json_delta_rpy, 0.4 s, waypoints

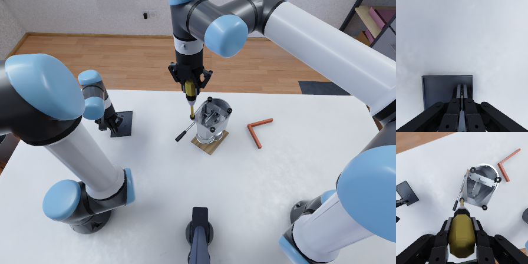R 389 42 358, -1 -1 -100, -29 -96 1, 34. L 432 418 30, -16 -2 -99, -14 99 0, 2. Camera -91 2 850, 53 2 -85, 3 -100 0

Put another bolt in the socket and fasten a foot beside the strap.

{"right": {"position": {"x": 0.0, "y": 1.1, "z": 10.2}, "rotation": {"roll": 0.1, "pitch": 0.0, "yaw": -0.1}, "grip": 0.29}, "left": {"position": {"x": 0.0, "y": 0.0, "z": -0.1}, "rotation": {"roll": 0.0, "pitch": 0.1, "yaw": 0.0}, "grip": 0.00}}
